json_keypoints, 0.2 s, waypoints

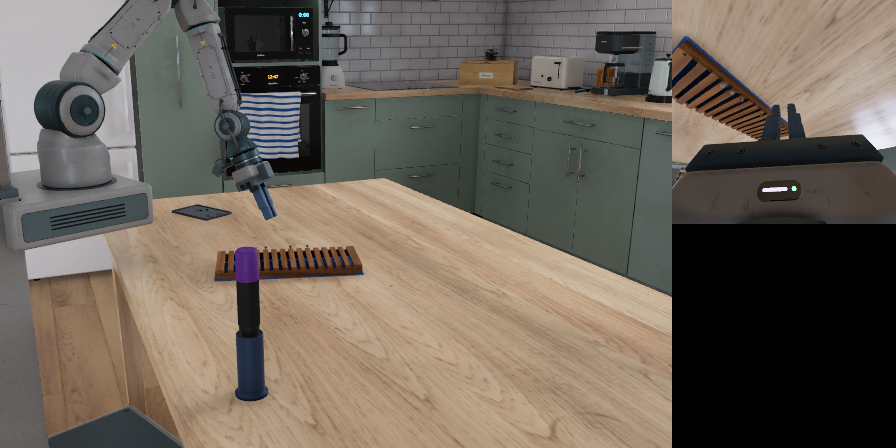R 431 -200 86, 15 -40 -90, 90 43 -5, 10. Base. Camera -593 -1488 513, 67 69 -27, 72 -69 0
{"arm": {"points": [413.7, -151.9, 194.3, 417.7, -206.8, 86.6, 444.7, -193.8, 85.1]}, "base": [0.0, 0.0, 0.000]}

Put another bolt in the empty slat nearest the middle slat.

{"arm": {"points": [415.1, -145.4, 198.6, 433.9, -196.1, 90.5, 456.3, -176.1, 89.2]}}
